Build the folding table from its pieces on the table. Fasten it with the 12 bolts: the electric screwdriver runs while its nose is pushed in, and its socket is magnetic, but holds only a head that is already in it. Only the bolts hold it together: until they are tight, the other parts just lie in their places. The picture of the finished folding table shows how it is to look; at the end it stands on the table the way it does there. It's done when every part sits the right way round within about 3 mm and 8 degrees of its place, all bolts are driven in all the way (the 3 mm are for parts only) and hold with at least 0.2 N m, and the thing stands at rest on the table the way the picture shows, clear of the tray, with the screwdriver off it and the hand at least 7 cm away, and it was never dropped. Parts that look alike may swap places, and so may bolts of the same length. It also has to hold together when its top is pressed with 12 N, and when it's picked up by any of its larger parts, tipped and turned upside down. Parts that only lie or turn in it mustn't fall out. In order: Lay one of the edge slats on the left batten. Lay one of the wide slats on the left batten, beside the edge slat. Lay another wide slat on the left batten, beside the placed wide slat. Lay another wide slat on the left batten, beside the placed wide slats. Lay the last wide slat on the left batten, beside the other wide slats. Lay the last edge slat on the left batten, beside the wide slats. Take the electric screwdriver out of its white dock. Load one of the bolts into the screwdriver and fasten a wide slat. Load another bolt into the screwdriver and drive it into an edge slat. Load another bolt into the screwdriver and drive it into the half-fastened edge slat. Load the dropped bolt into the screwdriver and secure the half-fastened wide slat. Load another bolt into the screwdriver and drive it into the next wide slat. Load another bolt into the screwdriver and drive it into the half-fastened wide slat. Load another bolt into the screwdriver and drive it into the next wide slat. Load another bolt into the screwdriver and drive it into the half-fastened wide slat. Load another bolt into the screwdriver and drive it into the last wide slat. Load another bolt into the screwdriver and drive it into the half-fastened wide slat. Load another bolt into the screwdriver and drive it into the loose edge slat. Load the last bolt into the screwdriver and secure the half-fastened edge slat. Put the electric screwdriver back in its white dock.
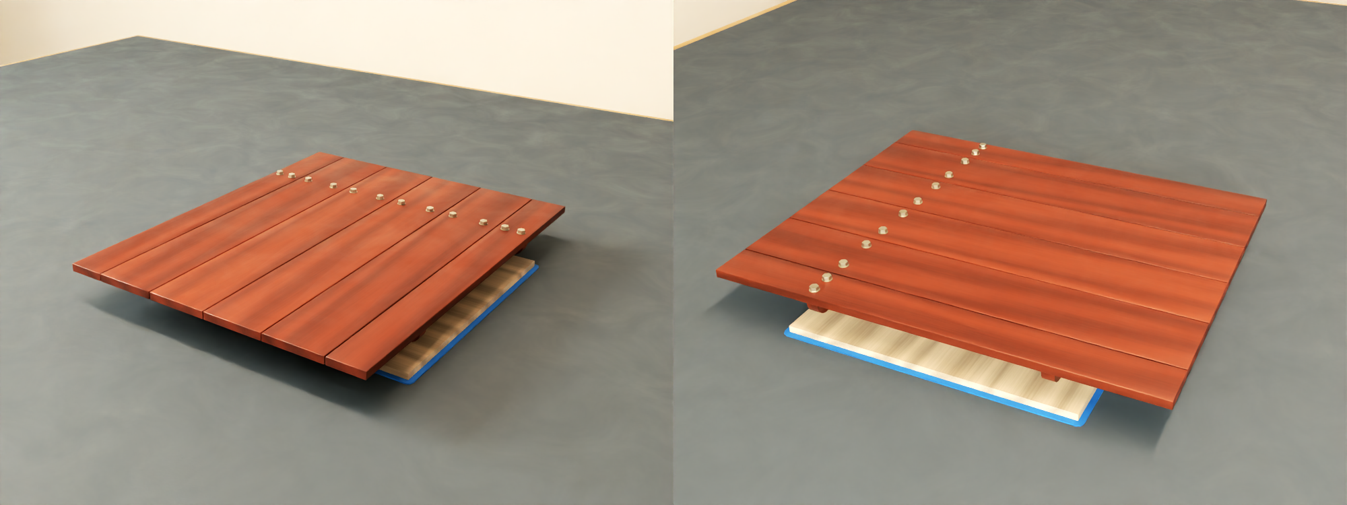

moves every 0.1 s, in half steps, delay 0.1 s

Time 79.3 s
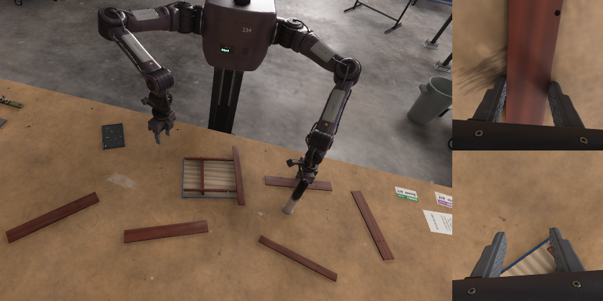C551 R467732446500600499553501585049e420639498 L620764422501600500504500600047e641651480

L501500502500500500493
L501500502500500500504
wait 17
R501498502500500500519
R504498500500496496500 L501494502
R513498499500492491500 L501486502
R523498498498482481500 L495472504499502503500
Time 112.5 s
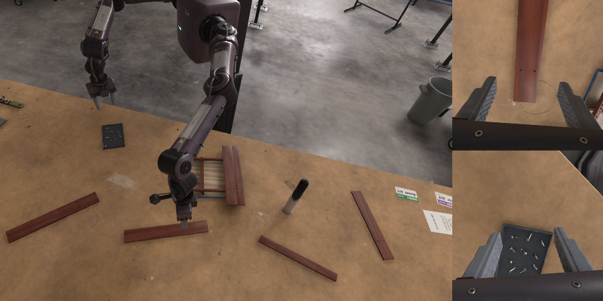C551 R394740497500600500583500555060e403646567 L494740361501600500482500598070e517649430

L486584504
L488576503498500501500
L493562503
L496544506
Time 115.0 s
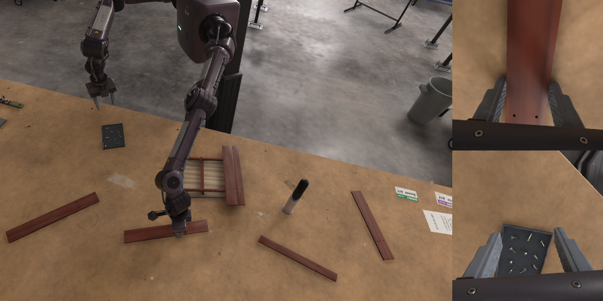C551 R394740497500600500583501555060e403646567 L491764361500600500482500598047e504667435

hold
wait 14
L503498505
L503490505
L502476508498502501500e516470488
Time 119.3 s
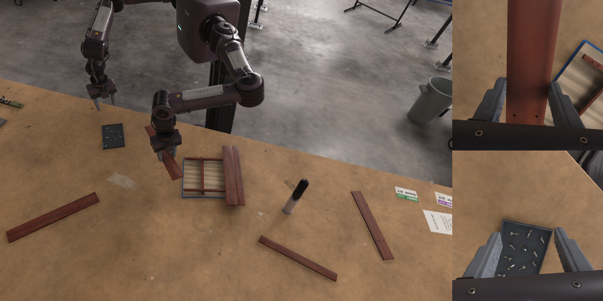C551 R400740490500600500580500560060e404646562 L480738425500600499585500553047e548646434

B494506557
B492507563
B492507564
B493506558
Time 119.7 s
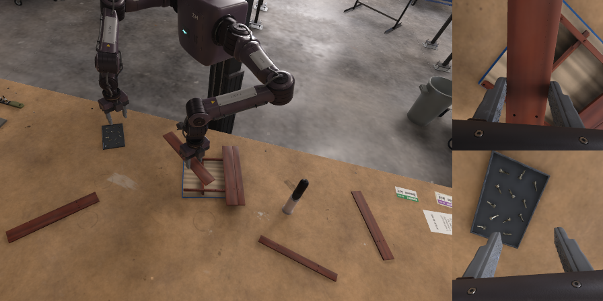C551 R418740471500600500568500573060e410646541 L509739421500600500575501566047e576646443

B495504547
B496503533
B498502517
hold
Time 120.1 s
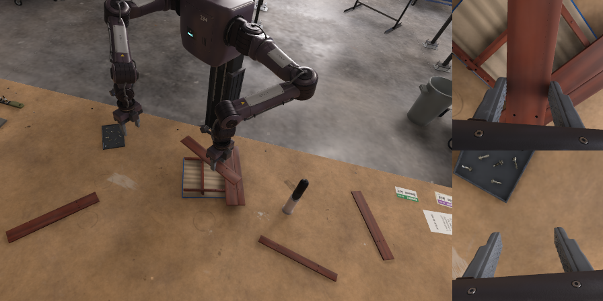C551 R431740461500600500560500580060e415646530 L526738421500600499567501574047e590646450

hold
hold
hold
hold
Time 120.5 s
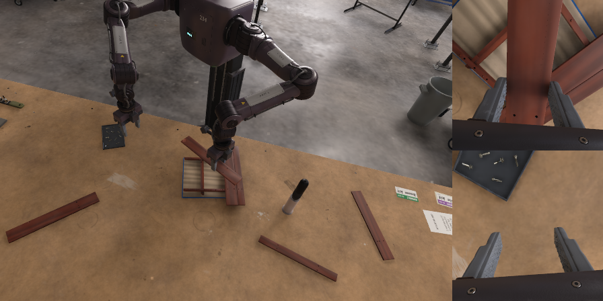C551 R430740461500600500560500580060e415646530 L526738421500600499567500574047e590646450

hold
hold
hold
hold
hold
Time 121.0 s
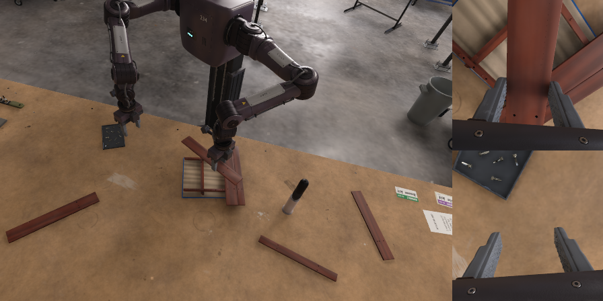C551 R431740461500600500560500580060e415646530 L526738421500600499567500574047e590646450

hold
hold
L501500502500504500500
L502502499499510498500
L502506495500522496500
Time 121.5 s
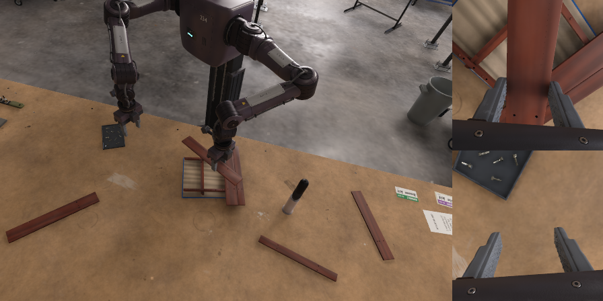C551 R431740461500600500560500580060e415646530 L526739421500600499570500571047e590646450

L503512488502536495500
L503516483501546493500
L503516483501552493500
L503516483503554492500
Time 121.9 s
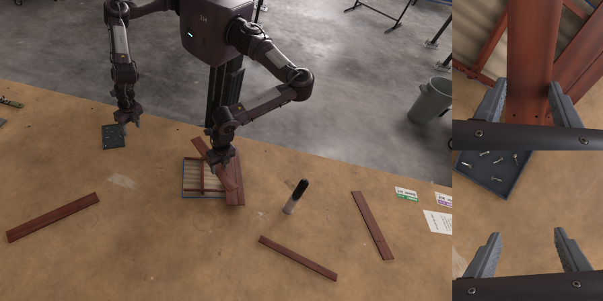C551 R431740461500600500560500580060e415646530 L527743417506600500590495544047e585646447

L503518483503552492500
L502520486502546495500
L502522490502536495500
L502524495502524495500
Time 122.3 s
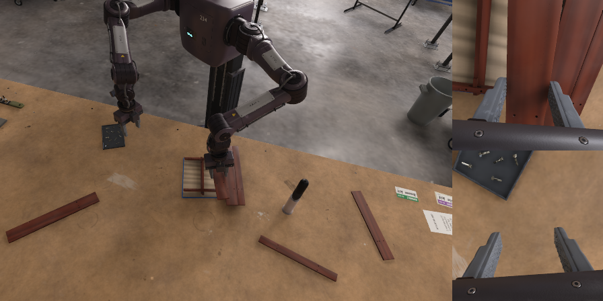C551 R431740461500600500560500580060e415646530 L527748413512599500599489508047e580647444

L502526499501512497500
L501522502
L500514504e489498494
L500506504
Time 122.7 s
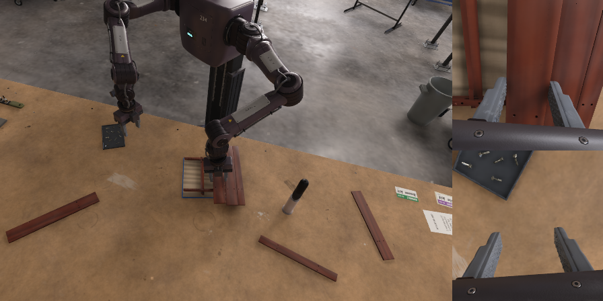C551 R431740461500600500560500580060e415646530 L528753413512599500599488505047e577648443

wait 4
L499498503
hold
hold
hold
L501498502
L502500504
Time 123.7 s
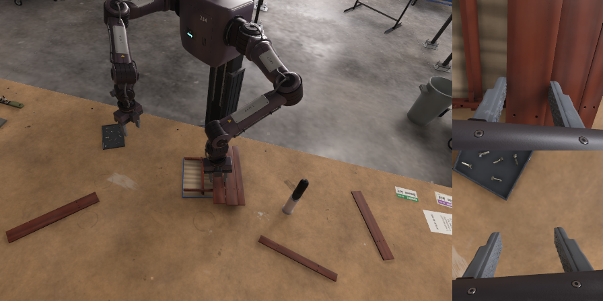C551 R431740461500600500560500580060e415646530 L528753413512599500599488505047e577648443

L503504505
L503508505501502502500
L502508504
L501504502
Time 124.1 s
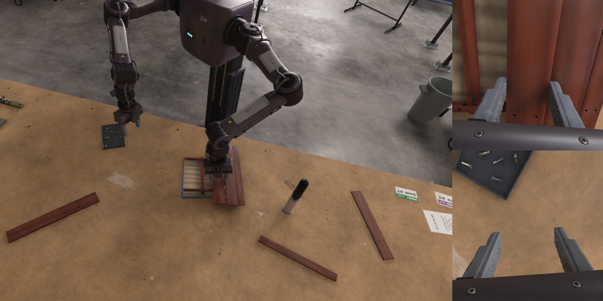C551 R431740461500600500560500580060e415646530 L528756413511599500599489504047e577648443

L499502503
hold
hold
L501498502
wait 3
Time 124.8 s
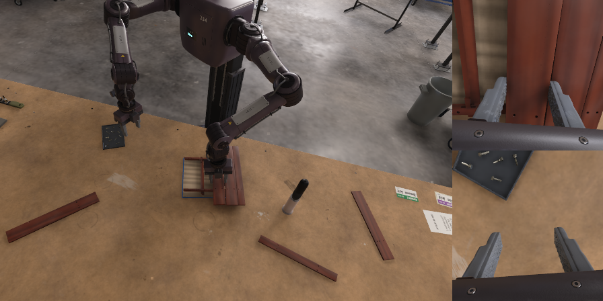C551 R431740461500600500560500580060e415646530 L528756413511599500599489504047e577649443

hold
hold
hold
L502498504497498499500
L502498504497496499500
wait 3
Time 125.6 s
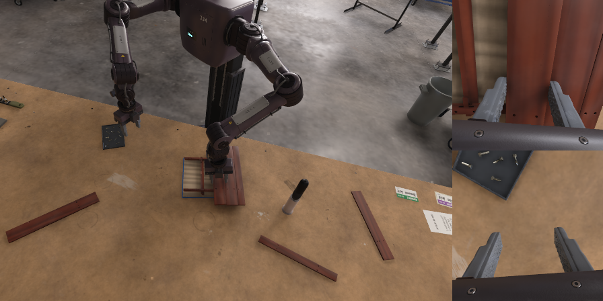C551 R431740461500600500560500580060e415646530 L528756413512599500599488505047e577649443

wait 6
L501498502500500500514
L501498502500500500513
hold
hold
hold
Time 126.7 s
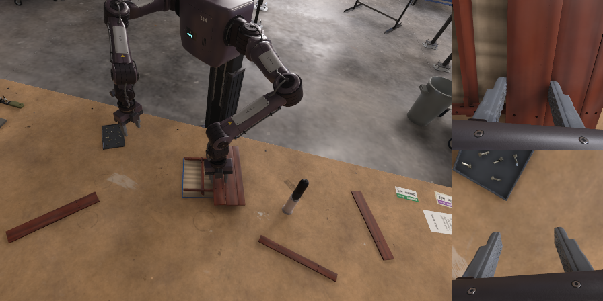C551 R431740461500600500560500580060e415646530 L528756413512599500599488505055e577649443

hold
L500494504
L500488504
L499480503500506500500
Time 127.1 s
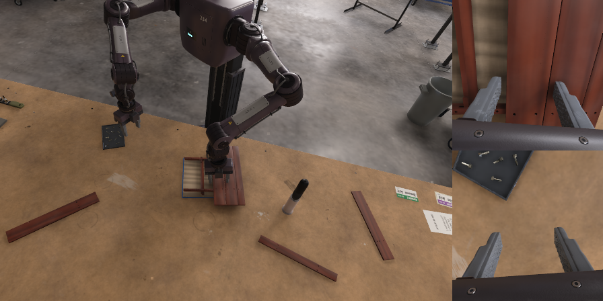C551 R431740461500600500560500580060e415646530 L528755413512599500599488505060e577648443

L498470505501516502500
L494466511504536503500
L493468519506558504500
L490470522507578506500
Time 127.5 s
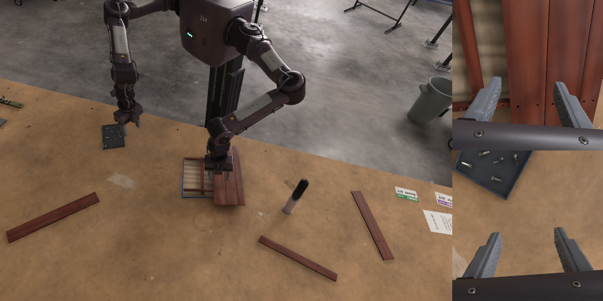C551 R431740461500600500560500580060e415646530 L528749415510599499598490484060e581647444

L489474523508592507500
L489476523505598506500
L491476524505598506500e512490507
L491478524505590506500
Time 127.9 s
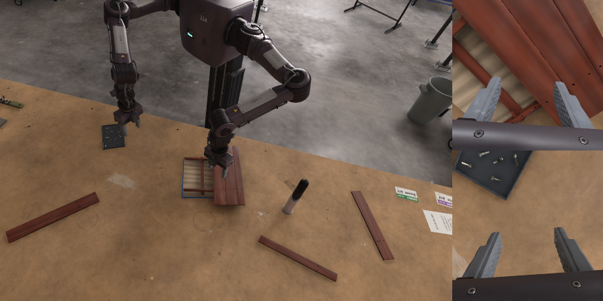C551 R431740461500600500560500580060e415646530 L525744419505600499564496423060e585645447

L490482522503582505500
L492486517500566504500
L494488511500544504500
L497494508501524502500
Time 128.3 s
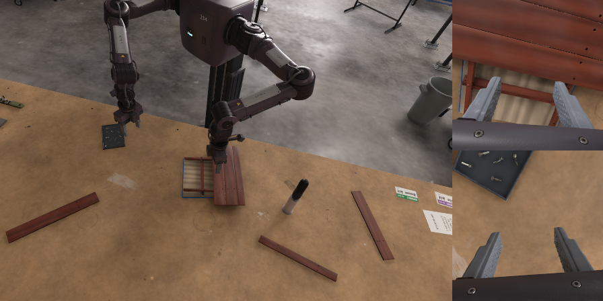C551 R431740461500600500560500580060e415646530 L523740423500600499510499400060e588645449

hold
L500498504500502500500
hold
hold
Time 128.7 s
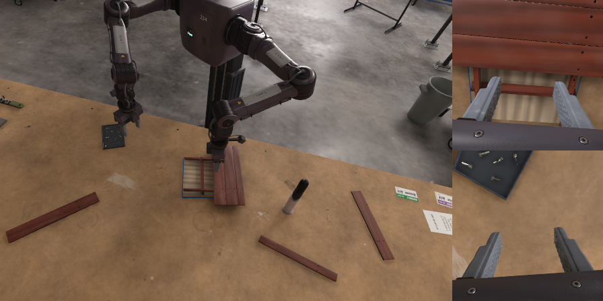C551 R431740461500600500560500580060e415646530 L523740424500600499505499400060e588645449

hold
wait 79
B501498497
B507490486
B515478469
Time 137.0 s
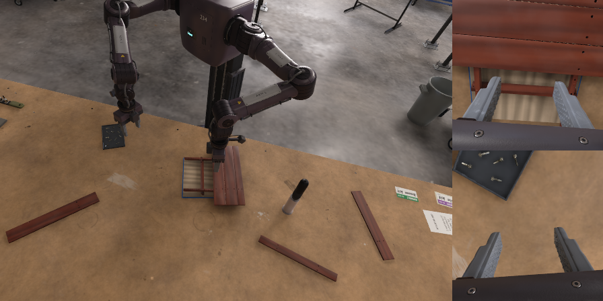C551 R430740462499600500561501579060e413646532 L522740424500600500505500400060e584645448

B521469454
L486496504 B522465449
B520469456
B513480473
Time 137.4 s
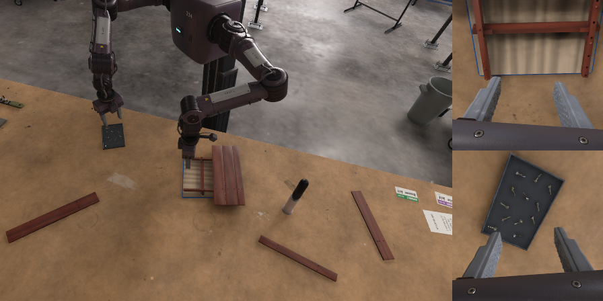C551 R398741479500600500571500570060e393646551 L485740428501600499491500400060e550645442

B506492488
B508492485
B516483468
B524474453
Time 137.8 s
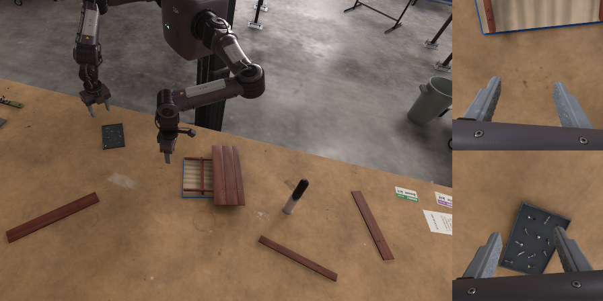C551 R388739487498600500576501565060e385645558 L470740430498600500483500401060e536645441

B528470449
B525473456
B516483472
B507493487
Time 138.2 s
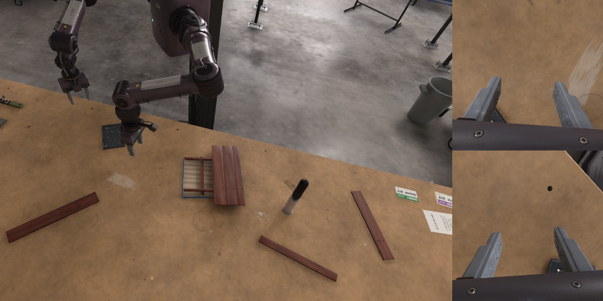C551 R357741508501600499585500553060e370646577 L431740440501600499470499405060e503645440

B509494486
B519486471
B528478456
B532476451
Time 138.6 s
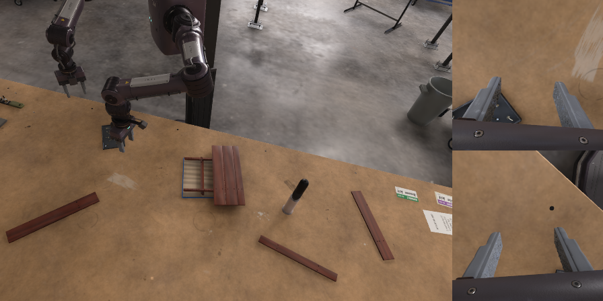C551 R353739514498600500587502549060e362646587 L422740442498600500465500406060e483645440

B529479457
B518486473
hold
hold
